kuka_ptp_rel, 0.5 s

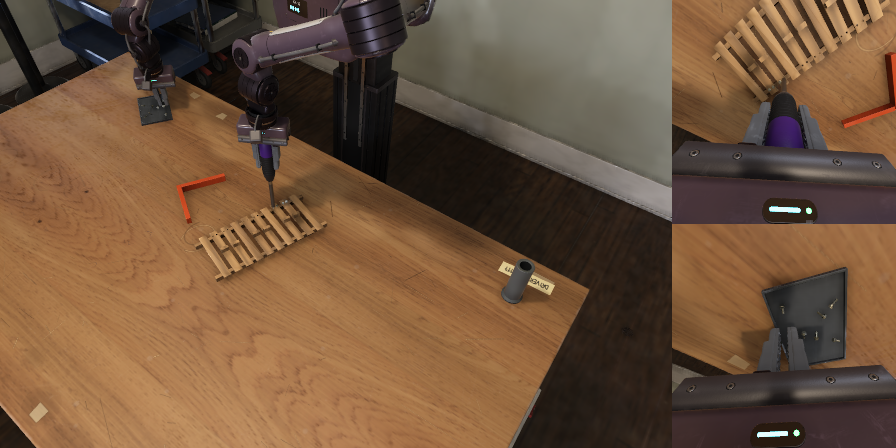R joints 44 91 -83 104 -61 -14 -126, 264 -506 46, -13 -14 -98, 73 -68 0, 8. L joints 107 21 -119 116 -63 4 33, 377 59 174, 0 0 -100, 51 -86 0, 31. Torso joints 769. Base. Camera 994 727 964, -53 -40 -75, -61 79 1

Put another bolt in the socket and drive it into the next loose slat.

R: PTP_REL {A1 1.79, A2 -16.33, A3 0.37, A4 -9.96, A5 -19.03, A6 -11.23, A7 10.79}
R: GRIP(8.9)
L: PTP_REL {A1 -0.25, A2 -0.08, A3 -0.08, A4 0.29, A5 0.09, A6 -0.49, A7 0.32}
L: GRIP(0.0)
